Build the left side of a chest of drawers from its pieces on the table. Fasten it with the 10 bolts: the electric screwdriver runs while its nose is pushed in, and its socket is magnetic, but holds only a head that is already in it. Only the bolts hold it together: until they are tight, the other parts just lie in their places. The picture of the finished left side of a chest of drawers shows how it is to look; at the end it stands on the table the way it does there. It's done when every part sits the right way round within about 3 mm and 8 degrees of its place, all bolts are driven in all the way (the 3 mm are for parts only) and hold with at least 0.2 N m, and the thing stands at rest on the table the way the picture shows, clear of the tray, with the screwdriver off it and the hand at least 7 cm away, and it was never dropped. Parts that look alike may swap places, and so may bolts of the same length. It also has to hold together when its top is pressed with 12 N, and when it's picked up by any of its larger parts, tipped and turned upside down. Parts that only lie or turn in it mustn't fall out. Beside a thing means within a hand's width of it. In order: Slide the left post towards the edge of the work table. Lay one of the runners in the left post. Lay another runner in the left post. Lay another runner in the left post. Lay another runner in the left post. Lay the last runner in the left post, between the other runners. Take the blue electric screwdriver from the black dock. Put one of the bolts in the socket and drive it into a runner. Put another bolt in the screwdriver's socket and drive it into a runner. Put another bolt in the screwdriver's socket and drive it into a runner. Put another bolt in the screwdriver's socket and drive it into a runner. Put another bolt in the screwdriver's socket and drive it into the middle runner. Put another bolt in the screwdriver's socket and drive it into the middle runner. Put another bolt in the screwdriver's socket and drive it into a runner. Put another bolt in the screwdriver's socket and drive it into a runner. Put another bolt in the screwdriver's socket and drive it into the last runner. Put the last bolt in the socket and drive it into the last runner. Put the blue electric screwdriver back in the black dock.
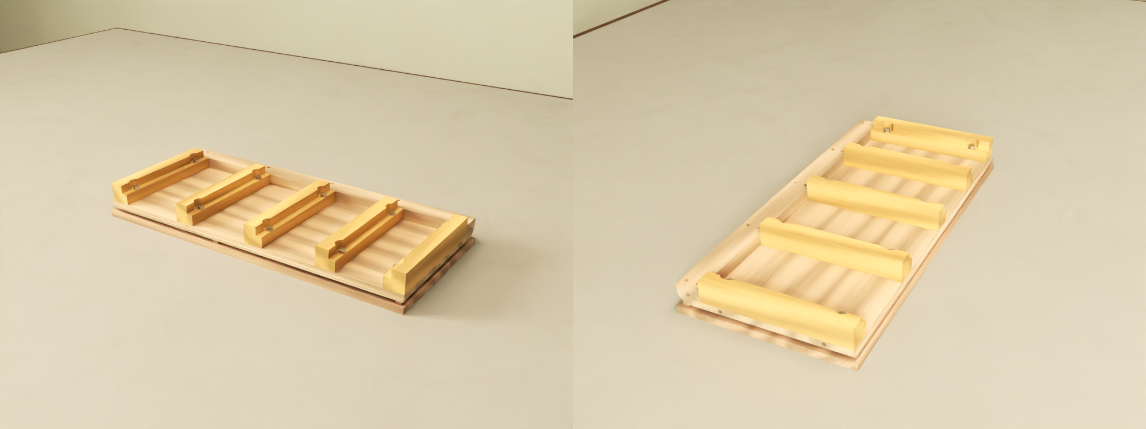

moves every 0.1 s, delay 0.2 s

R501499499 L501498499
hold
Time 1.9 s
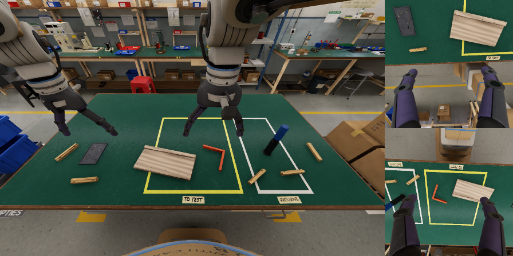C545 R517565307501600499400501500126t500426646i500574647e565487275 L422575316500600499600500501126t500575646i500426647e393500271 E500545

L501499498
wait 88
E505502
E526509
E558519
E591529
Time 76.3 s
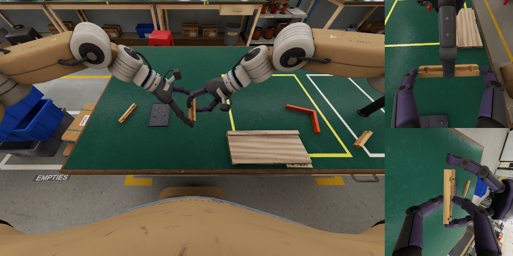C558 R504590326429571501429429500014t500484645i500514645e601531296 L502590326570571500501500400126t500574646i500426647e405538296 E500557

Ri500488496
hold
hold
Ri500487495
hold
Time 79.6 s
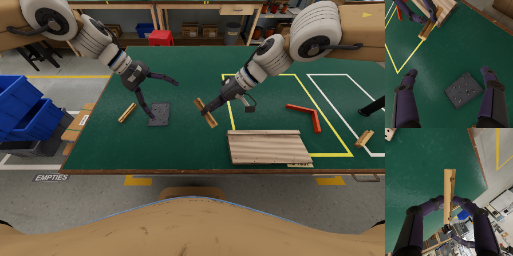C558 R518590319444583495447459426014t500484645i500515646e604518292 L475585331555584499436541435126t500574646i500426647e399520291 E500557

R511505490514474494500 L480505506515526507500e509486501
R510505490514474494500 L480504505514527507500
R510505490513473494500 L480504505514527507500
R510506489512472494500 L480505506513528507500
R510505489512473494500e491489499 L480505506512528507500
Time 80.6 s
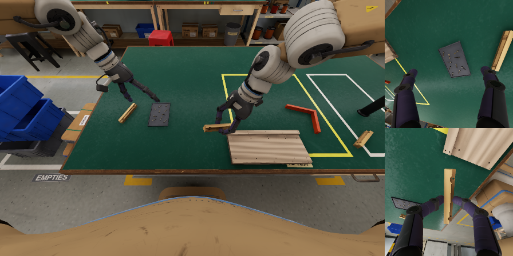C558 R529597309469595494539507408014t500484645i500515646e597507291 L451593339531595498415529543126t500574646i500426647e406510291 E500557

R511504490508471494500 L479504506507529506500e508509507
R511505490507471493500 L480505506507530506500e508509507
R511505490507471493500 L480506506507530507500
R510505490506471494500 L480506506506530507500e510508507
R510506489505472493500 L479506506505531506500
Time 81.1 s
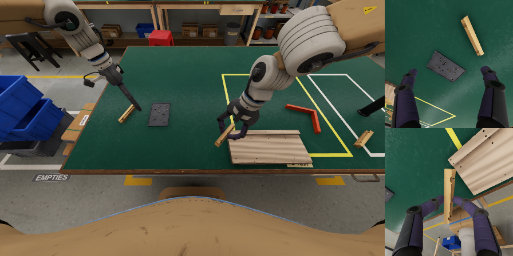C558 R535601304483599496582511444014t500484645i500515646e591501290 L439596342520598498449512585126t500574646i500426647e409511293 E500557

R509508490505473493500 L479507505504531506500e509509506
R508510491504477494500 L479506505504530506500
R507513493502481495500 L479506505503529506500e508509506
R506515495501487497500 L482504505503527506500
R503515497501492498500t500508497 L486504503502522505500e508508504
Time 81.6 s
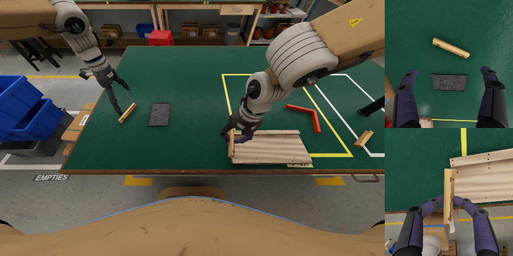C558 R540606299496600500599504491014t500484645i500515646e584500292 L426600347508600499504501600126t500574646i500426647e412515295 E500557

R502513497501496499500 L489502502501517504500
R501508498e502514506 L493500501501510502500
R501504499 L496499500501506502500
R500502499 L499500499500503501500
hold
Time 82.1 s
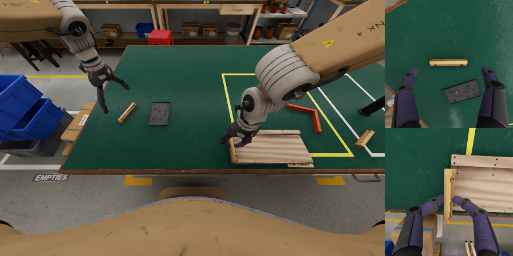C558 R542613298499600500600501501014t500484645i500515646e583506294 L420602349501600499535500594126t500574646i500426647e413516296 E500557

hold
hold
R501499499
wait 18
R501500499
R503501500
R505504501499500500500
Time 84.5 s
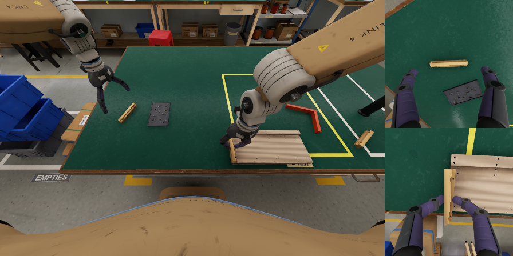C558 R542613298499600500600501501014t500484645i500515646e583506294 L419602349501600499537500593126t500574646i500426647e413516296 E500557

R506506501499499499500
R506506501499499499500
R504506502e505512504
R502504501
R501503500e504511504
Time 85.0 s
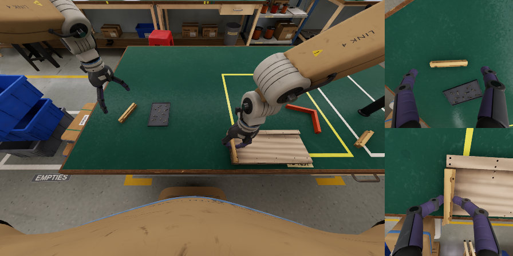C558 R544617299500600499600500502014t500484645i500515646e584510296 L419602349501600499537500593126t500574646i500426647e413516296 E500557

hold
R500501499
hold
L500498498
hold
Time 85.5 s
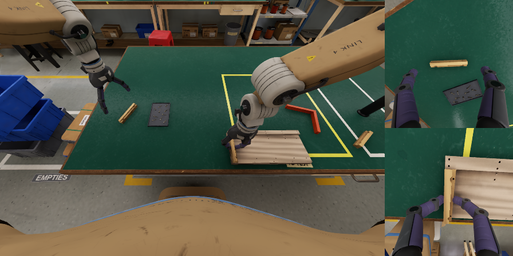C558 R544619300500600499600500502014t500484645i500515646e585513297 L419603349501600499537500593126t500574646i500426647e413517296 E500557

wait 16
Rt500505498i500492497
Rt500501500i500499500
R500499499t500498500i500502500
R500497499t500497500i500503500
R501496499t500499500i500501500
R501495499t500498500i500502500
R501495499t500494500i500506500
R500495498i500507500
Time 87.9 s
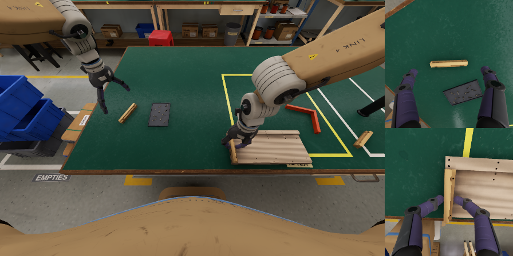C558 R544618300500600499600500502019t500482646i500517646e586512296 L419603349501600499537500593126t500574646i500426647e413517296 E500557

R500495499t500494500i500507500
R501496499i500504501
R501497500
hold
R500498499
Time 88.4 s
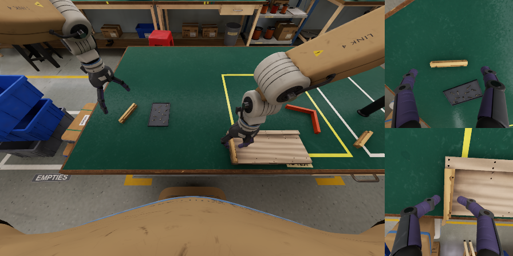C558 R545616300500600499600500502035t500474646i500526647e586511296 L419603349501600499537500593126t500574646i500426647e413517296 E500557

hold
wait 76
L501501498
L502504497
L504509496
L505513496e501515504
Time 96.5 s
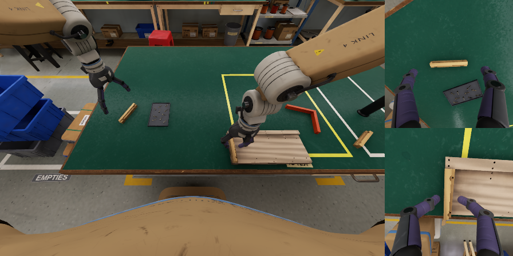C558 R544616300500600499600500502035t500474646i500526647e586511296 L420604349501600499537500593126t500574646i500426647e413517296 E500557

L506519496
L505523496
L505523496
L504523496501499500500
L502519497
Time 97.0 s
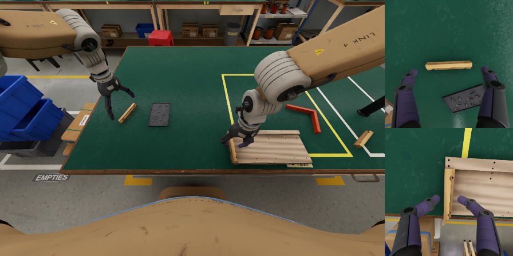C558 R544616300500600499600500502035t500474646i500526647e586511296 L422615348501600499536501593126t500574646i500426647e412525297 E500557

L501514498
L501508499
L501505499e504511502
L500502498
hold
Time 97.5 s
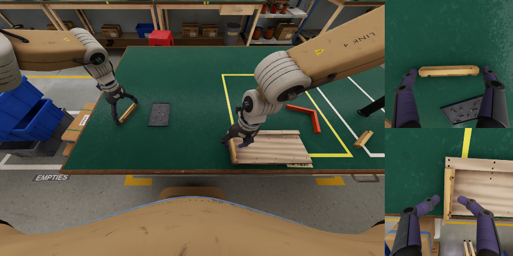C558 R544616300500600499600500502035t500474646i500526647e586511296 L423623348501600500536500593126t500574646i500426647e412530298 E500557

hold
hold
Lt500492500i500508500
Lt500488500i500512500
Lt500489500i500511500
Lt500499501i500502501
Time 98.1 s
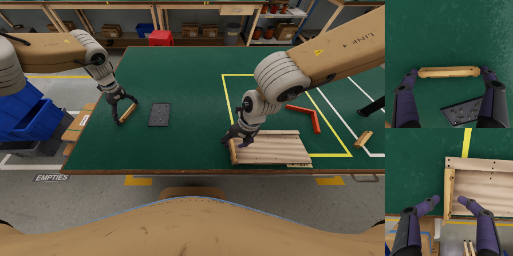C558 R544616300500600499600500502035t500474646i500526647e586511296 L423623348501600500536500593117t500567646i500433647e412531298 E500557

Lt500494503i500513504
Lt500486504i500525505
Lt500484503i500527504
Lt500481502i500527502
hold
hold
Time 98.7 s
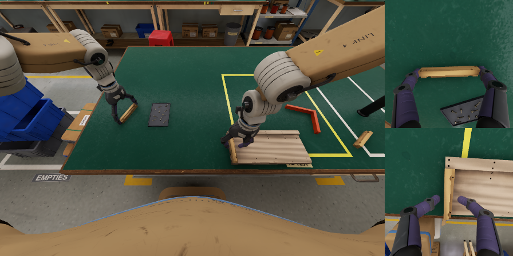C558 R544616300500600499600500502035t500474646i500526647e586511296 L423623348501600500536500593113t500565647i500435647e412531298 E500557

hold
Li500528503
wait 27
Lt500483502
hold
hold
hold
hold
hold
hold
hold
hold
hold
hold
L501497499
R500495499 L501494499
R500490499500501500500 L501490498
R500486500500503501500 L504485497500500499500
R499484501499506501500i500501500 L510481496500499497500
R498481501499511502500 L518477494499497495500
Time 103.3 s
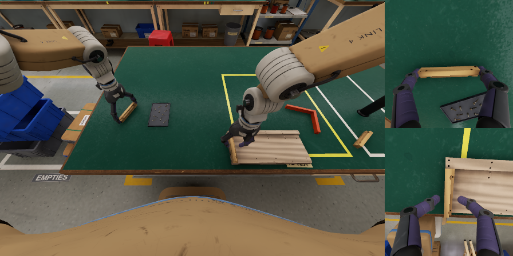C558 R544613300499600499600501500035t500474646i500526647e587509295 L423620348501600500536500593113t500565647i500435647e412529298 E500557

R496480502499516504500t500499501 L524476491499496493500
R495482504498521505500 L533476488499496490500
R493486506497525505500t500499500i500501500 L540480486499495488500
R492488508496528506500 L545483485499494487500
R492490508495529506500t500499500 L548485485498493486500
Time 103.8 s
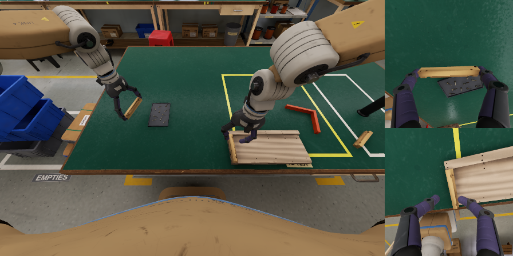C558 R541604302492600497594507467037t500473646i500527647e593506292 L439608344516599500529496596113t500565647i500435647e407523295 E500557

R492490508494530506500e509504498 L549484485497493485500
R491490508494530506500t500499500i500501500 L549484485497494485500
R491490507494529506500 L548485485497494485500
R490490508493529506500t500499500 L549485485497494485500
R491490508492529506500 L549485485497494485500
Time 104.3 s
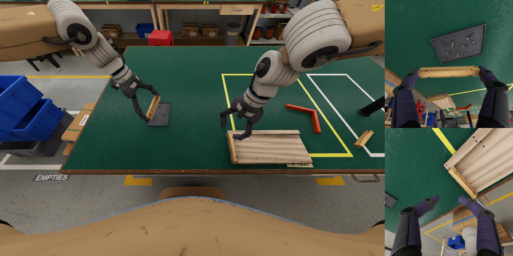C558 R536598307478597495562510422039t500472646i500528647e598508291 L465600336541591500515494599113t500565647i500435647e404526294 E500557

R491490507491529506500t500499500i500501500 L548485486497494485500
R491490507490529506500 L547486486496494485500
R491490507490529506500t500499500i500501500 L543487487496495486500e506512503
R491490507490528506500 L536489489497496488500
R491491507489528506500t500499500i500501500 L529491491497497491500
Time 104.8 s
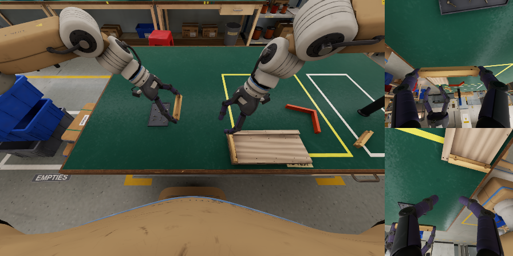C558 R530594312465593494510497401041t500471646i500529647e603513291 L491594329563578500503498600113t500565647i500435647e405534296 E500557

R491492507488528506500 L520495493498498493500
R491490508487527506500i500501500 L512495495499499495500
R490490507486527506500 L505497496
R490489507487526506500t500499500i500501500
R490489507486526506500 L500499499
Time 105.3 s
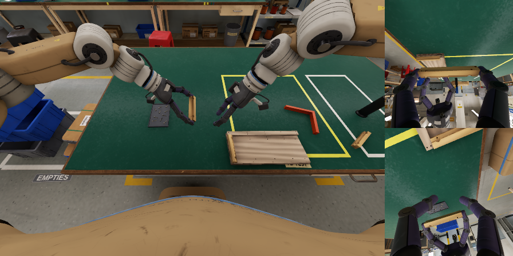C558 R525591317452587494461473412043t500470646i500529647e606519292 L501592326571571500500501600113t500565647i500435647e406539296 E500557

R490490508485526506500t500499500i500501500
R490491508484526507500
R491491507484525507500t500499500i500501500
R490491508484525507500
R490491507483524507500i500501500
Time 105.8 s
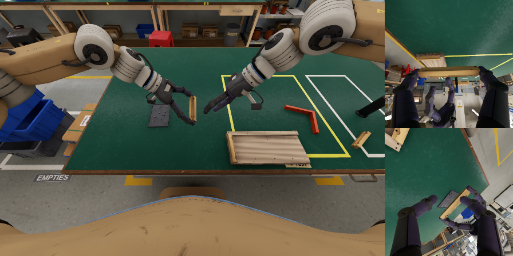C558 R520586322440580496431446451045t500469646i500530647e608524292 L501592326571571500500501600113t500565647i500435647e406539296 E500557

R489494506484521506500e499509501
R488497506487517506500 Le501500501
R486501504490512505500
R485505502493509503500
R485512500496506501500
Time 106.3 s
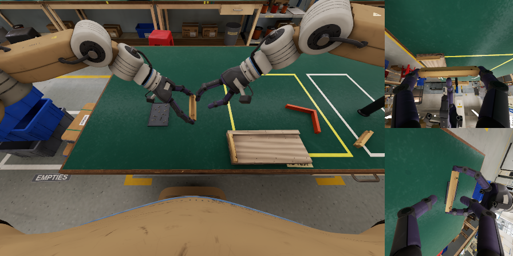C558 R513582326431572499428431494046t500468646i500531647e607528293 L501590326571570500500501600113t500565647i500435647e406537296 E500557

R484513499499502501500
R486512499
R489509499
R492506499
R495503498
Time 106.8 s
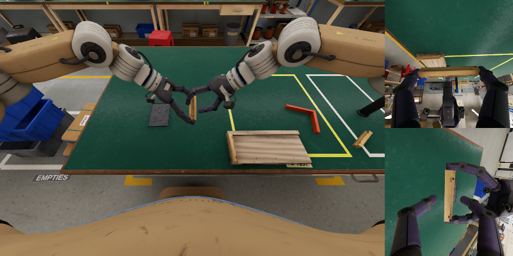C558 R506589326430571500429430500047t500468646i500531647e602533296 L501591326571571500500501600113t500565647i500435647e406538296 E500557

R498501499
hold
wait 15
Rt500505500i500495500
R501497499
R502496500t500507500i500494500
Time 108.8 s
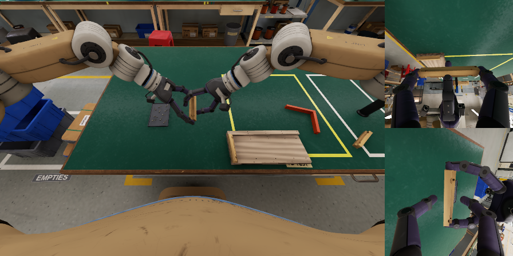C558 R504591326430571500429430500045t500469646i500530647e600534296 L501591326571571500500501600113t500565647i500435647e406538296 E500557

R502496499t500505500i500494500
R501498499t500505500i500494500
Rt500502499i500496499
Rt500506498i500491497
Rt500509497i500487495
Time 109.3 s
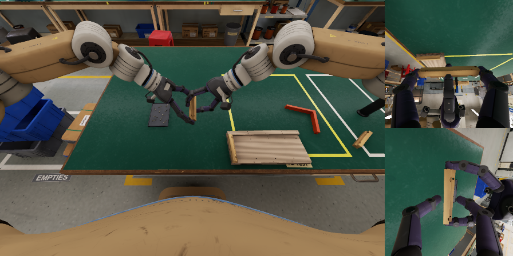C558 R505590327430571500429430500028t500477646i500522647e601533296 L501591326571571500500501600113t500565647i500435647e406538296 E500557

Rt500506499i500492498
Rt500506499i500492498
Ri500492498
Rt500507498i500490497
Rt500507498i500490497
Ri500489497
Rt500507498i500489496
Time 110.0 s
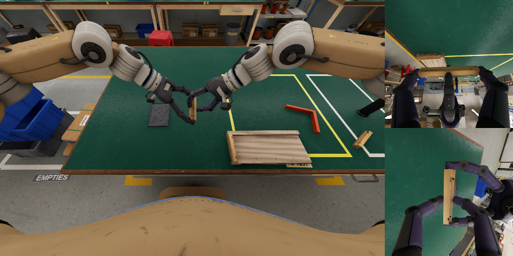C558 R505590327430571500429430500014t500484645i500515645e601533296 L501591326571571500500501600113t500565647i500435647e406538296 E500557

Rt500508498
Ri500488496
hold
Rt500508497
hold
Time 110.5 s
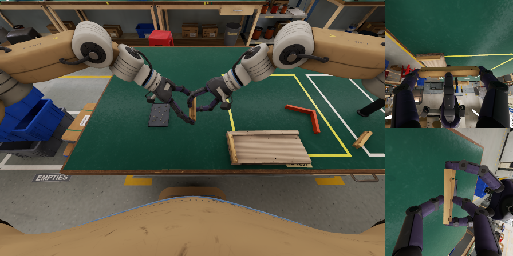C558 R505590327430571500429430500014t500484645i500515645e601533296 L501591326571571500500501600113t500565647i500435647e406538296 E500557

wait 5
Li500527503
Lt500492501i500513502
Lt500501500i500499500
Lt500502500i500498500
Lt500504500i500496500
Ri500488495 Lt500505501i500494500
Lt500507500i500494500
hold
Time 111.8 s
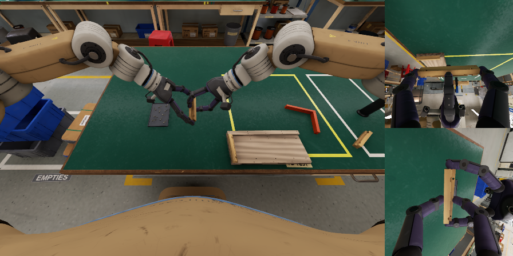C558 R505590327430571500429430500014t500484645i500515646e601533296 L501591326571570500500501600121t500569646i500431647e406538296 E500557

hold
hold
Lt500499500
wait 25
R501497498 L497496498
R503496498 L493493498
R505494498 L487489498499499501500
